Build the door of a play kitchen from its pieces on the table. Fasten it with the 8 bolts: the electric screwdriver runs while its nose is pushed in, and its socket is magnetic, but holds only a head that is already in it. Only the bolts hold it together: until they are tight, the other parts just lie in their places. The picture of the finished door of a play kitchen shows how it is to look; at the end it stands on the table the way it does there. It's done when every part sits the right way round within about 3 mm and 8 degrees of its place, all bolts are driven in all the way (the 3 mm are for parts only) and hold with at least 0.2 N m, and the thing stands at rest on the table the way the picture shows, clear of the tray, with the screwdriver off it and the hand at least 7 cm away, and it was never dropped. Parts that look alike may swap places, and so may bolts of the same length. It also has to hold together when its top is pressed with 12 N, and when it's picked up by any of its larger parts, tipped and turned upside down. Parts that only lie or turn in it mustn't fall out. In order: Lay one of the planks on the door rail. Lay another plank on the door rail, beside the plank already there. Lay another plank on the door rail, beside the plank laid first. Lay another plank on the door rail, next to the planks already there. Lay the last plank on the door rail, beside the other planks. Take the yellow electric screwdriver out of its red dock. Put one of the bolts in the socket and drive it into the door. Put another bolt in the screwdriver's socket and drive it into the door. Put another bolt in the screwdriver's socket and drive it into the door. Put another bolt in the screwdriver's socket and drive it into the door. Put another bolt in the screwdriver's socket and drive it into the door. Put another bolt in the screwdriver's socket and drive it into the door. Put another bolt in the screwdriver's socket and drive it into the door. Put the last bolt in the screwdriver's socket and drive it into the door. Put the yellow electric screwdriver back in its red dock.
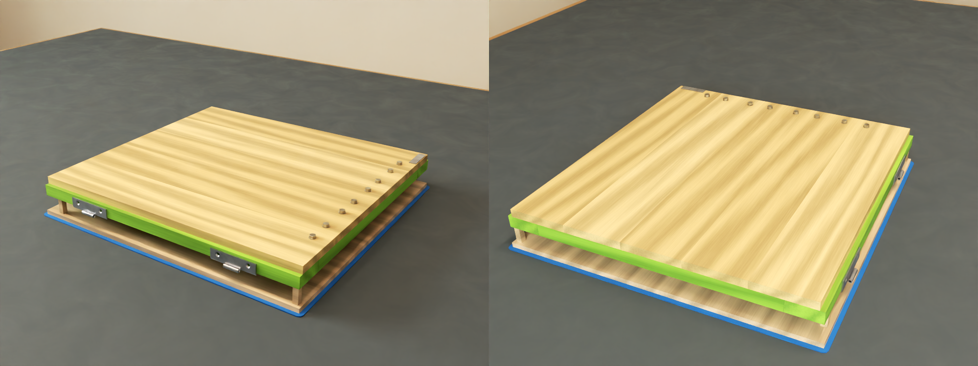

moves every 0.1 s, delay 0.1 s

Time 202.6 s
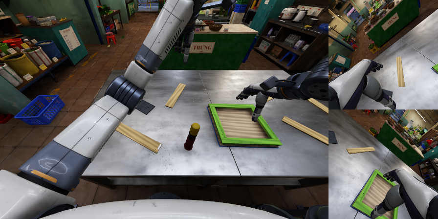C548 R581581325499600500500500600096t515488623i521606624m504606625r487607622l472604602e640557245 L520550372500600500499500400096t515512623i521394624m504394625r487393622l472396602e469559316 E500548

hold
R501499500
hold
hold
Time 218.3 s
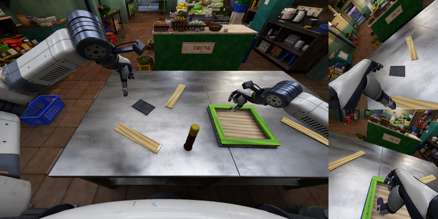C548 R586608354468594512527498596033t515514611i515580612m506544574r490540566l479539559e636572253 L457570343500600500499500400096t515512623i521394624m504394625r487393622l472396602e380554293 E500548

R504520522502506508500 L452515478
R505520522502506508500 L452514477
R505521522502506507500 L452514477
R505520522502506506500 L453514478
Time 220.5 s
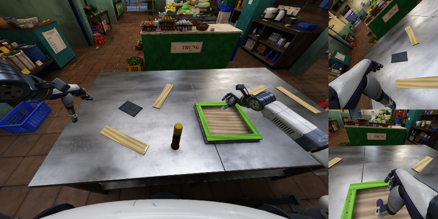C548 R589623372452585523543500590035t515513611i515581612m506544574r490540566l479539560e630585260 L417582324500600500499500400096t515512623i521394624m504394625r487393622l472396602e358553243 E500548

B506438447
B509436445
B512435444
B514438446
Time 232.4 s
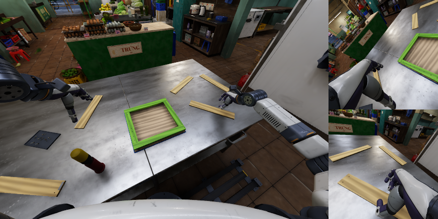C548 R591633382461591511529500596035t515513611i515581612m506544574r490540566l479539560e621590274 L416582324499600500499500400096t515512623i521394624m504394625r487393622l472396602e358553243 E500548

R504501525498491490500
R503500518498493492500
R502500509
hold
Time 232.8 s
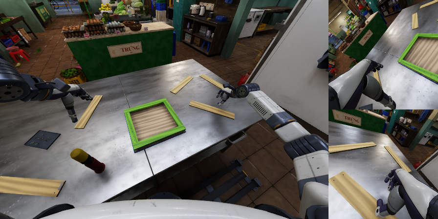C548 R592635391472596504517501599035t515513611i515581612m506544574r490540566l479539560e615589284 L417582324500600500499500400096t515512623i521394624m504394625r487393622l472396602e358553243 E500548

hold
hold
hold
hold
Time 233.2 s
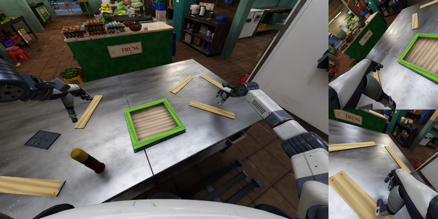C548 R592635392472596504517501598035t515513611i515581612m506544574r490540566l479539560e615589284 L416582324500600500499500400096t515512623i521394624m504394625r487393622l472396602e358553243 E500548

hold
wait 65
R498502495501503503500
R497503488502507507500
R496505482503510510500
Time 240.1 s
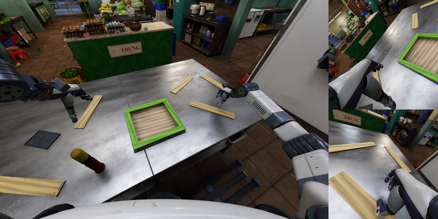C548 R592635389468595507522500598035t515513611i515581612m506544574r490540566l479539560e617590280 L417582324500600500499500400096t515512623i521394624m504394625r487393622l472396602e358553243 E500548

R494504480504512512500
R493505478504512513500
R493506479504512512500
R495513485503508509500
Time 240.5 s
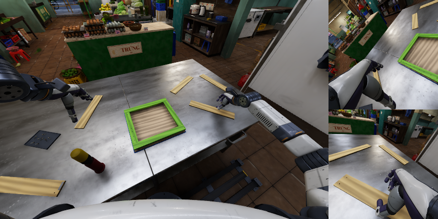C548 R588637381455587519539500592035t515513611i515581612m506544574r490540566l479539560e622593269 L416582324500600500499500400096t515512623i521394624m504394625r487393622l472396602e358553243 E500548

R496519493502504505500
R499515498
R500507500
hold
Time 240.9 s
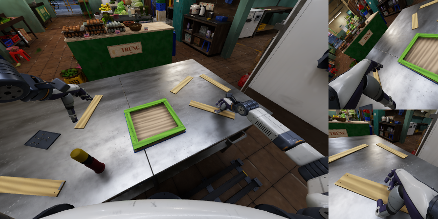C548 R588642379452585522542500591035t515513611i515581612m506544574r490540566l479539560e622596266 L416582324500600500499500400096t515512623i521394624m504394625r487393622l472396602e358553243 E500548

hold
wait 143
R500501500
R500503500
R499505501
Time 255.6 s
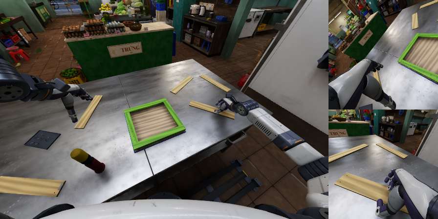C548 R588643380452585522542500591035t515513611i515581612m506544574r490540566l479539560e622596266 L417582324500600500499500400096t515512623i521394624m504394625r487393622l472396602e358553243 E500548

R499506501
R500505501e500499502
R501505500499501501500
R501505500
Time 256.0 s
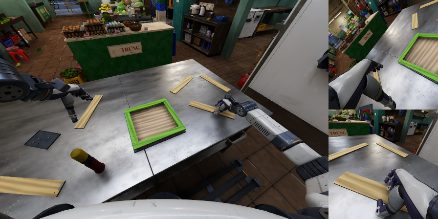C548 R587645380452585522542500591035t515513611i515581612m506544574r490540566l479539560e622596267 L416582324500600500499500400096t515512623i521394624m504394625r487393622l472396602e358553243 E500548

R499506500500500500500
R500506500
R500506500
R500507500
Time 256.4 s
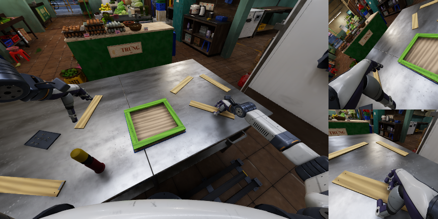C548 R587647380451585522542500591035t515513611i515581612m506544574r490540566l479539560e621597267 L416582324500600500499500400096t515512623i521394624m504394625r487393622l472396602e358553243 E500548

R500506500
R500506500
R500500500
hold
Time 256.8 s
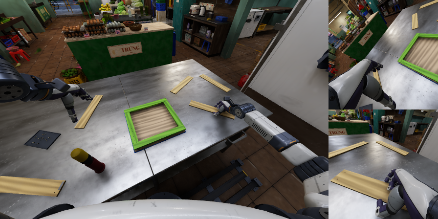C548 R588648380452585523542500591035t516512611i515582612m506544574r490540566l479539560e621598267 L417582324500600500499500400096t515512623i521394624m504394625r487393622l472396602e358553244 E500548

hold
hold
hold
Rt499500501
hold
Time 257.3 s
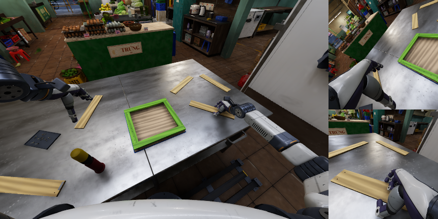C548 R587648380452585522542500591036t515512611i515582612m506544574r490540566l479539560e621597267 L417582324500600500499500400096t515512623i521394624m504394625r487393622l472396602e358553243 E500548

Ri499499500r499500500
hold
Rt500505499i500495499m500500499r500500499l500500499
Rt501510498i502490498m500500497r500500497l500500497
Rt501514498i502486497l501500497
Rt501513498m500500497r500500497
Rt500509498i501491498m500500497r500500497l501501497
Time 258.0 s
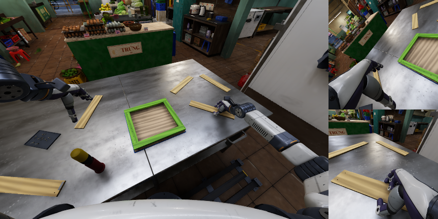C548 R587648380451585522542500591031t515515611i516579611m506544571r490540563l479539557e621597267 L417582324500600500499500400096t515512623i521394624m504394625r487393622l472396602e358553243 E500548

R500501499t500510498i501490498m500500497
Rm500500497r500500497
R500500500t500511498i501488497m500500497r500501497l500500498
Rm500500497l500500498
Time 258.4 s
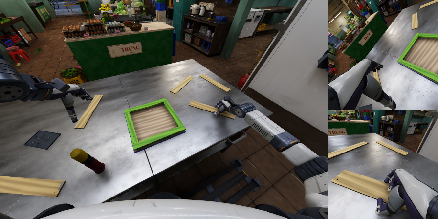C548 R587647380452585522542500591031t515515611i516579612m506544568r490540560l479540554e621597266 L417582324500600500499500400096t515512623i521394624m504394625r487393622l472396602e358553243 E500548

R500499500m500500497r500501497l500501498
Rm500500497l500501498
Rt501512498i502488497m500501498r500501498
R500499500l500501499
Rm500501499r500501499
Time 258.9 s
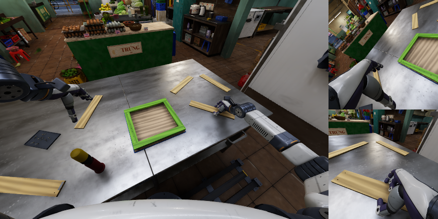C548 R587647380452585522542501591032t515515611i515579612m506545563r490542557l478541551e621597267 L416582324500600500499500400096t515512623i521394624m504394625r487393622l472396602e358553243 E500548

R500499500r499501499
R500499500
R500498500501500501500
R501497500501500503500r500501500
R501495499502500505500
R501492499503500505500
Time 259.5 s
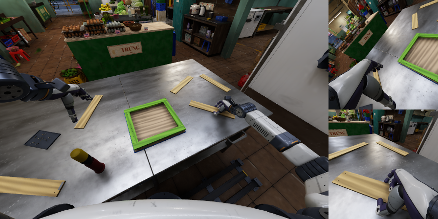C548 R587646380449583523542501591032t515515611i516579612m506545563r490543556l478542551e622597266 L417582324500600500499500400096t515512623i521394624m504394625r487393622l472396602e358553243 E500548

R500489500502500504500
R500487500
R500488501
R500493500
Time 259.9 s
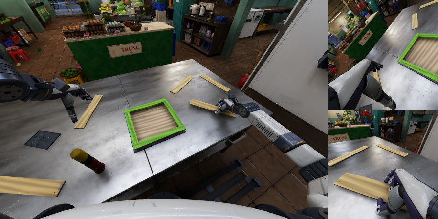C548 R587642380445580525542501591032t515515611i516579612m506545563r490543556l478542551e623595265 L416582324500600500499500400096t515512623i521394624m504394625r487393622l472396602e358553243 E500548

hold
R500500500
hold
hold
hold
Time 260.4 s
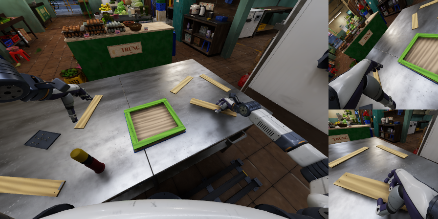C548 R587641380445580525542501591032t515515611i516579612m506545563r490543556l478542551e623595265 L416582324500600500499500400096t515512623i521394624m504394625r487393622l472396602e358553243 E500548

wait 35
Rt500511497
hold
hold
hold
hold
hold
hold
hold
hold
hold
hold
R497494499
R492483497500498501500
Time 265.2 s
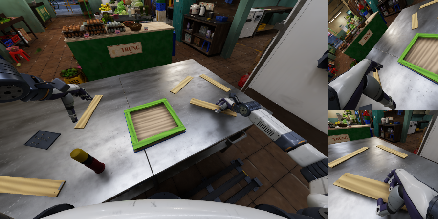C548 R587641380445580525542501591032t515515611i516579612m506545563r490543556l478542551e623595265 L416582324500600500499500400096t515512623i521394624m504394625r487393622l472396602e358553243 E500548

R482477493500495501500
R468479488500492500500
R457484484500489500500
R453487483500487500500
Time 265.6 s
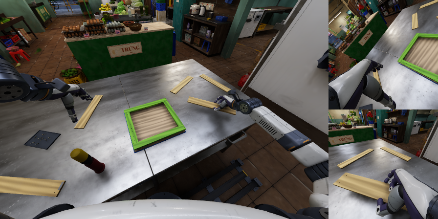C548 R577632376443580520535501594032t515515611i516579612m506545563r490543556l478542551e624593265 L416582324500600500499500400096t515512623i521394624m504394625r487393622l472396602e358553243 E500548

R453489484500487500500
R452490484500488501500
R453490484500488501500e494502509
R454490484500488500500
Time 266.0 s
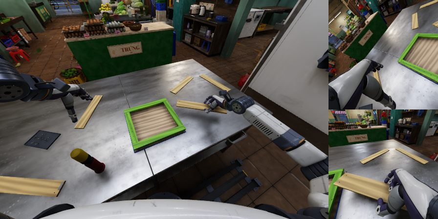C548 R557628369440580510517501598032t515515611i516579612m506545563r490543556l478542551e622595267 L416582324500600500499500400096t515512623i521394624m504394625r487393622l472396602e358553243 E500548

R453490483500487500500
R452492483500487501500
R452494483500488501500
R450497481500488500500
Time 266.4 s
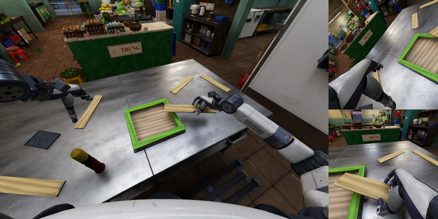C548 R537624361439580499499500600032t515515611i516579612m506545563r490543556l478542551e617598272 L417582324500600500499500400096t515512623i521394624m504394625r487393622l472396602e358553243 E500548

R449498481500487500500
R451499482500487501500
R451500482499487501500
R452501483500488500500
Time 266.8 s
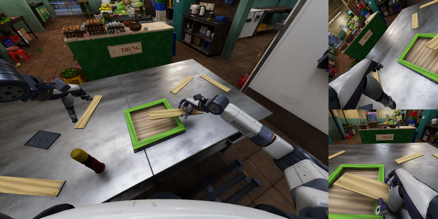C548 R516624353440579488481501598032t515515611i516579612m506545563r490543556l478542551e609602279 L417582324500600500499500400096t515512623i521394624m504394625r487393622l472396602e358553243 E500548

R452501484500488500500e476507519
R454504484500488500500
R460508486500490501500
R471517489500493501500
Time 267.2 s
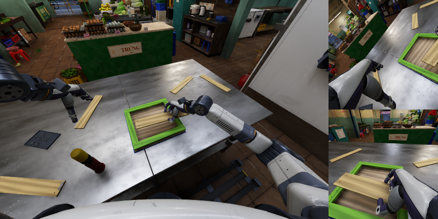C548 R497625345444580478464501593032t515515611i516579612m506545563r490543556l478542551e598606286 L417582324500600500499500400096t515512623i521394624m504394625r487393622l472396602e358553243 E500548

R484522493500496500500
R494524497t501511498
R500520500
hold
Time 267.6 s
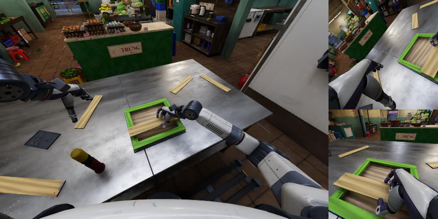C548 R491634343445579475459501591032t515515611i516579612m506545563r490543556l478542551e595609285 L417582324500600500499500400096t515512623i521394624m504394625r487393622l472396602e358553243 E500548

R500503500
hold
R500500500
hold
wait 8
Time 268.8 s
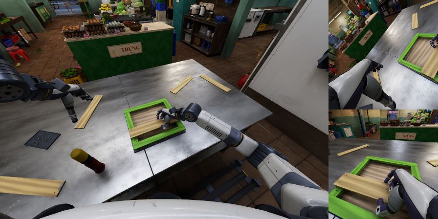C548 R491636343445579475460501591032t515515611i516579612m506545563r490543556l478542551e595610285 L417582324500600500499500400096t515512623i521394624m504394625r487393622l472396602e358553243 E500548

hold
hold
hold
hold
hold
hold
hold
hold
hold
hold
Rt502512498
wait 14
Rt500511498
hold
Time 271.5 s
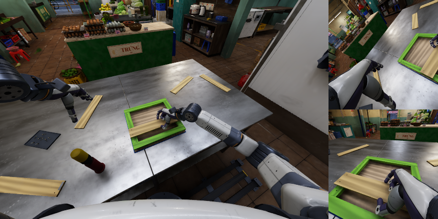C548 R491636343445579475460501591032t516515611i516579612m506545563r490543556l478542551e595610285 L417582324500600500499500400096t515512623i521394624m504394625r487393622l472396602e358553243 E500548

hold
Rt501512497
hold
hold
hold
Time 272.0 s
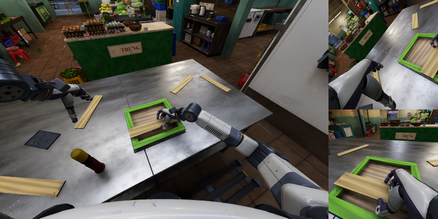C548 R491636343445579475460501591032t515515611i516579612m506545563r490543556l478542551e595610285 L417582324500600500499500400096t515512623i521394624m504394625r487393622l472396602e358553243 E500548

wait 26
R500500499500500499500
R499501498500501498500
R499502498501501496500
R499502499502500495500
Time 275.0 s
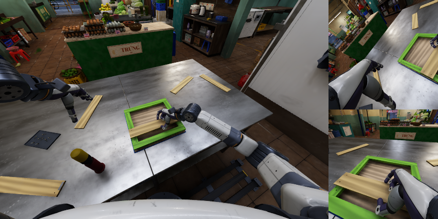C548 R491636342447581476460501592032t515515611i516579612m506545563r490543556l478542551e594610285 L416582324500600500499500400096t515512623i521394624m504394625r487393622l472396602e358553243 E500548

R499502500502500496500
R499503500
R500504499
R500504499t500512498
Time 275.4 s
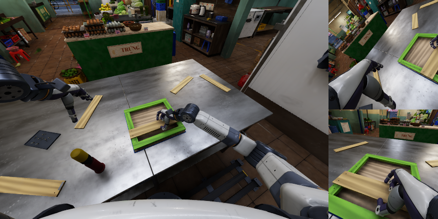C548 R491638342450584477460501592032t516515611i516579612m506545563r490543556l478542551e594610286 L416582324500600500499500400096t515512623i521394624m504394625r487393622l472396602e358553243 E500548

R501504499
R500500500
hold
hold
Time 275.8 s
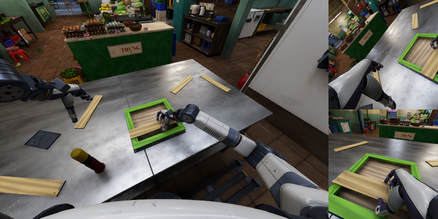C548 R491638342450584477460501592032t515515611i516579612m506545563r490543556l478542551e594610285 L417582324500600500499500400096t515512623i521394624m504394625r487393622l472396602e358553243 E500548

Rt500512497
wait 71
R501500500t499512497
Rt499509498i501491498
R501499501t500504499i501496499
Rt500499501i500501501
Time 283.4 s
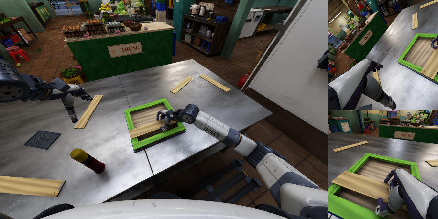C548 R491638342450584477461501592032t515515611i516579612m506545563r490543556l478542551e594610285 L417582324500600500499500400096t515512623i521394624m504394625r487393622l472396602e358553243 E500548

Rt500497505i500503505
hold
Rt499499503i500502504
Rt501499502
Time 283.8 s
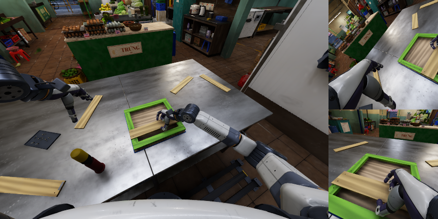C548 R491638342450584477460501592036t515512616i516582616m506545563r490543556l478542551e594610286 L416582324500600500499500400096t515512623i521394624m504394625r487393622l472396602e358553243 E500548

hold
Rt499499501
R500500501t499500500
hold
R499500502t501500500
R499500502
R499500502
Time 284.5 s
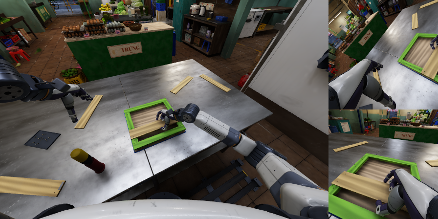C548 R491638343450584477460501592037t515511617i516582617m506545563r490543556l478542551e593610286 L416582324500600500499500400096t515512623i521394624m504394625r487393622l472396602e358553243 E500548

R499500502m500500501r500499501l500500501
R499499502
Rt500501499r500500501
R500500501t500500499i500501500m500499502r500500501l500499501
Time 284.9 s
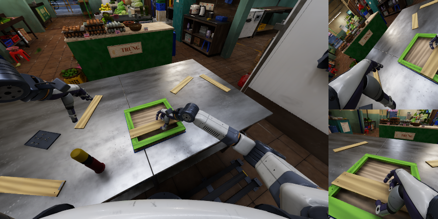C548 R490638344450584477460501592037t516511617i516582617m506545563r490542557l478542552e593610286 L416582324500600500499500400096t515512623i521394624m504394625r487393622l472396602e358553243 E500548

R500500502
hold
hold
Rt499501501
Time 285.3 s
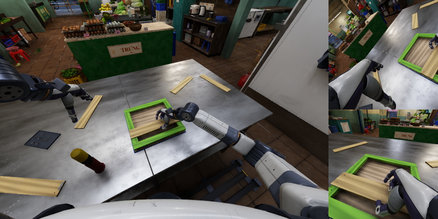C548 R490637344450584477460501592038t515511617i516583617m506544565r490542558l478541553e593610287 L416582324500600500499500400096t515512623i521394624m504394625r487393622l472396602e358553243 E500548

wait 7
Rt500501499
hold
Rt499501499
R500501499
R500500498
hold
hold
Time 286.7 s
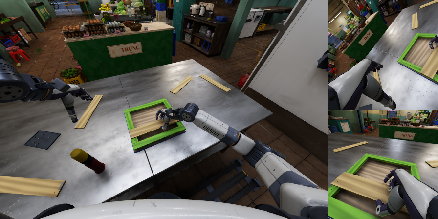C548 R490638344450584477460501592037t515512616i516583617m506544565r490542558l478541553e593610286 L416582324500600500499500400096t515512623i521394624m504394625r487393622l472396602e358553243 E500548

hold
R500497500t501499501
R500493500
R500492500m500500502r500499502l501499502
Rt500499500i500501500m500500505r500499505l501499504
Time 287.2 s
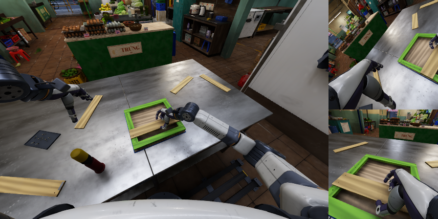C548 R490636344450584477460501592038t515511617i516583617m506544565r490542558l478541553e593609287 L416582324500600500499500400096t515512623i521394624m504394625r487393622l472396602e358553243 E500548

Ri499501500m500500506r500499505l501499504
Rt499499500i499501500m500500506r500499505l500499504
Ri499501500r500499504l500499503
Rt500499500i500501500
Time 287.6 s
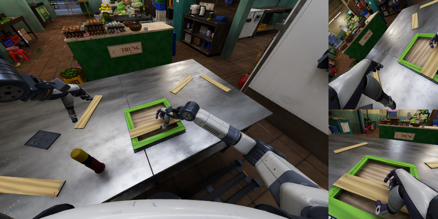C548 R490635344450584477460501592039t515510617i515584617m506544572r490540564l479539558e593609287 L416582324500600500499500400096t515512623i521394624m504394625r487393622l472396602e358553243 E500548

Rm500500501
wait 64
R500498500
R501496499t500502496i500497495
R501495498501499499500t500503500i500497500
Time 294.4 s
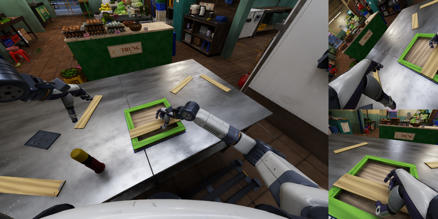C548 R491634344450584477460501592039t515510616i515583616m506544574r490540566l479539559e593609287 L417582324500600500499500400096t515512623i521394624m504394625r487393622l472396602e358553243 E500548

R501496497t500511499i501490499m500500498r500500498l500501499
R501497498501499499500t501518496i502483496m500500497r500500497l501500497
Rt501518495i502483494m500500497r500500497l501500497
Rt501510496i501491496m500500497r500500497l501500497
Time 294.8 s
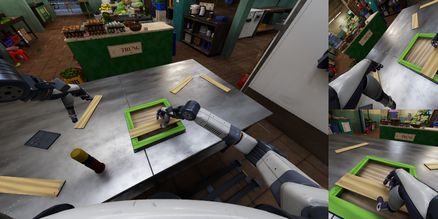C548 R491633343451584478459500591014t516526612i517567612m506544571r490540563l479539557e594608287 L417582324500600500499500400096t515512623i521394624m504394625r487393622l472396602e358553243 E500548

Rt500490496i499510496m500500503r500500502l500500502
Rt499483500i498517501m500500502r500500502
Rm500500504
Rr500500502l500500502
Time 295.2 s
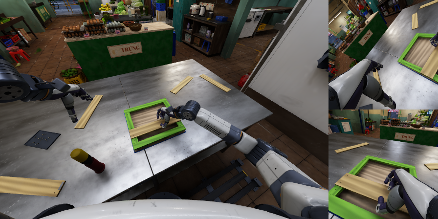C548 R491633343451584478459500591032t515515611i515580611m506544573r490540564l479539558e594608287 L416582324500600500499500400096t515512623i521394624m504394625r487393622l472396602e358553243 E500548

hold
hold
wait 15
R500501500
R500503500
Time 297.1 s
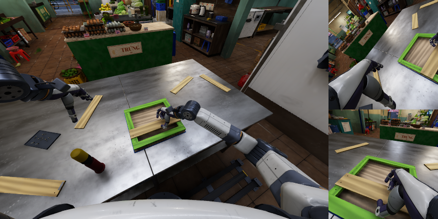C548 R491633343451584478459500591035t515512611i515581612m506544574r490540566l479539560e594608287 L416582324500600500499500400096t515512623i521394624m504394625r487393622l472396602e358553243 E500548

R500505500
R500505500
R500505500
R500505500
